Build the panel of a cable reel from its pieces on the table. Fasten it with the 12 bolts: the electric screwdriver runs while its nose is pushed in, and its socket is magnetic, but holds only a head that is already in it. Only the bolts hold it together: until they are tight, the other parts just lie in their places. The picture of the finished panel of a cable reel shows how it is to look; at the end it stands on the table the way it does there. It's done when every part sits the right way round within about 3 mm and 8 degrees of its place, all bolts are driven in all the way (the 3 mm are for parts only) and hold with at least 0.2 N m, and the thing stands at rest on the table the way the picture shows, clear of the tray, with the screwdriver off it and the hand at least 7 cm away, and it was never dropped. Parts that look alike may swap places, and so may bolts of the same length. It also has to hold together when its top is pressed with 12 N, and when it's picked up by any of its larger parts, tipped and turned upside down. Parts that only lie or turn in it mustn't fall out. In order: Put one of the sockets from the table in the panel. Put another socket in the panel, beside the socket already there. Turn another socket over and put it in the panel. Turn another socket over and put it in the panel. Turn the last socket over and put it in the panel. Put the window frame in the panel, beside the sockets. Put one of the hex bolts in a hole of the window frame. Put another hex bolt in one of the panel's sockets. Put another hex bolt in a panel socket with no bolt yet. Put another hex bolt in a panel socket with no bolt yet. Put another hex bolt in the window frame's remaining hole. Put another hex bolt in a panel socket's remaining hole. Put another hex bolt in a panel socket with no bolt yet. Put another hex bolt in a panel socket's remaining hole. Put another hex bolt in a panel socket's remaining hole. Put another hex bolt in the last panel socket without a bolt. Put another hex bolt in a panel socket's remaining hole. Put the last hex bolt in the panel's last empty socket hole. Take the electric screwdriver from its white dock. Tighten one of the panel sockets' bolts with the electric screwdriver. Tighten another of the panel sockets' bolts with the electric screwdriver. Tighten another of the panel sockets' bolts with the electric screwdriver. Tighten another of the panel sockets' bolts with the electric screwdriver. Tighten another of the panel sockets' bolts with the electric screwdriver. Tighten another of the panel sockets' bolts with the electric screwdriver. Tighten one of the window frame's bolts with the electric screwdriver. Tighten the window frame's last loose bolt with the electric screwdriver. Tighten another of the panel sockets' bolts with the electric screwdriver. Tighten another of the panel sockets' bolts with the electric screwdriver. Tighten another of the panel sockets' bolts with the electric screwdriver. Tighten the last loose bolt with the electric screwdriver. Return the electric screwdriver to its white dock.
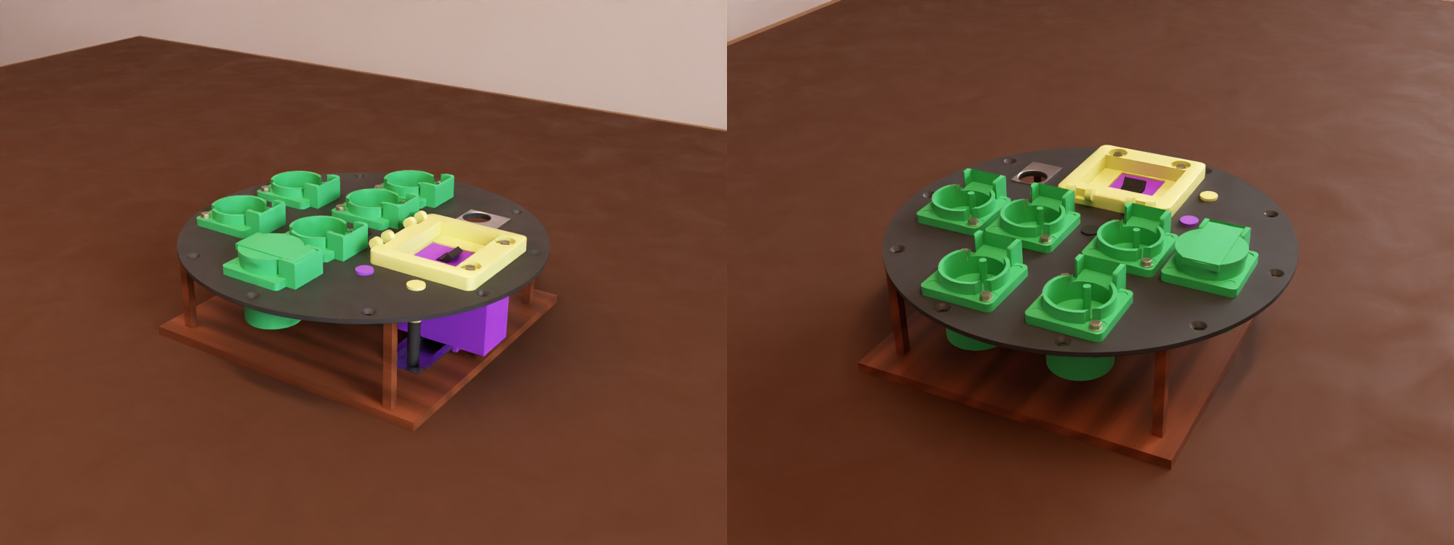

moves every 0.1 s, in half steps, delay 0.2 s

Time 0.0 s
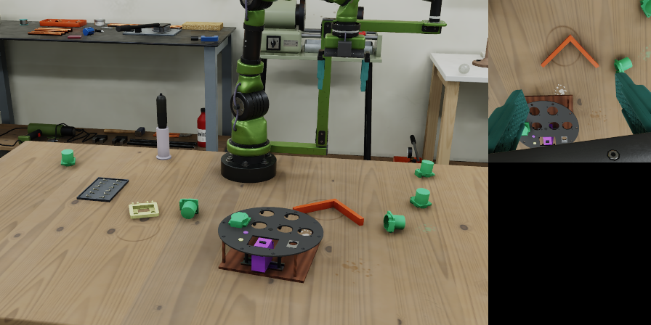C521 R560595625499600500599501485094e507545682

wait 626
R501500498
R507506490500502500500
R517516480501506498500
R526538471501516492500
R532560464502526488500
R533570462505538483500
R530572463507546479465
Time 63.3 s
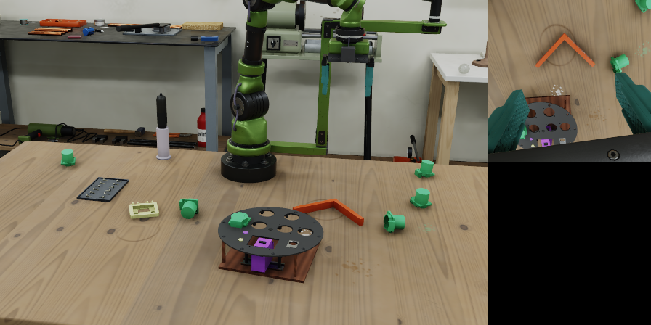C521 R563599621502600500598498479094e510545679

R529574463507548477500
R529574461509548478500
R529572461513548479500
R529572461515548480500
R529572461515546480500
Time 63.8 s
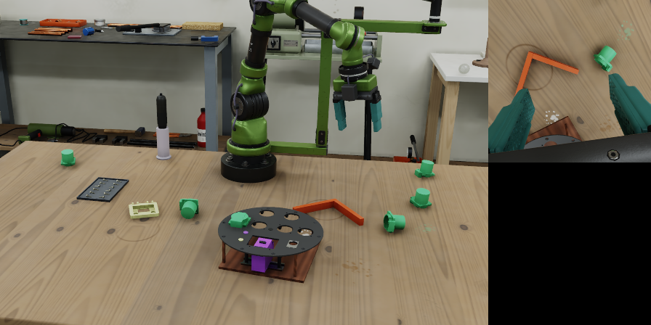C521 R572619611520598502580485442074e514547671

R530572463517546478500
R529572463519546479500
R526572464521546479500
R527574467523542480500
R527574469522540482500
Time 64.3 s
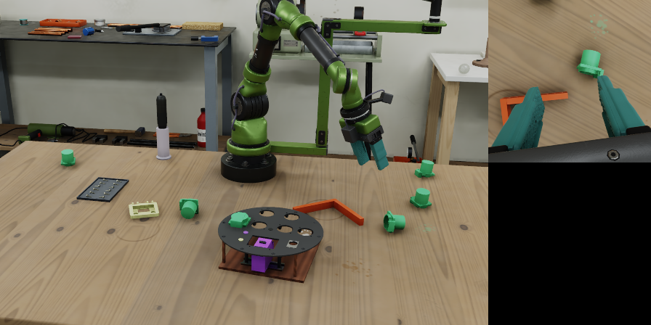C521 R580639601539592505545485412059e521552658

R524568470519532485500
R519560474514522490500
R512548483506512494500
R507536492
R503520497501502498500
